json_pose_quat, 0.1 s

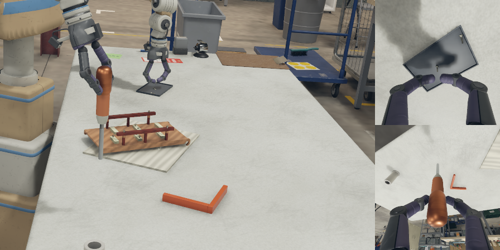R 535 -561 311, 42 -3 -91, 6 100 0, 29, tips 0 -23 145, 0 22 145. L 372 374 31, 1 1 -100, 55 83 1, 8, tips 0 13 130, 0 -12 130. Base. Camera 1030 -1779 739, -22 91 -36, 96 27 9
{"right": {"position": [0.535, -0.561, 0.311], "rotation": [0.217, 0.030, 0.976, -0.007], "gripper": 0.029, "thumb": [0.000, -0.023, 0.145], "index": [0.000, 0.022, 0.145]}, "left": {"position": [0.372, 0.374, 0.031], "rotation": [0.002, 0.289, 0.957, 0.003], "gripper": 0.008, "thumb": [0.000, 0.013, 0.130], "index": [0.000, -0.012, 0.130]}, "base": [0.000, 0.000, 0.000]}

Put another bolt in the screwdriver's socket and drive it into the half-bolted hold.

{"right": {"position": [0.535, -0.561, 0.312], "gripper": 0.014, "thumb": [0.000, -0.001, 0.136], "index": [0.000, -0.011, 0.130]}, "left": {"thumb": [0.000, 0.012, 0.130]}}
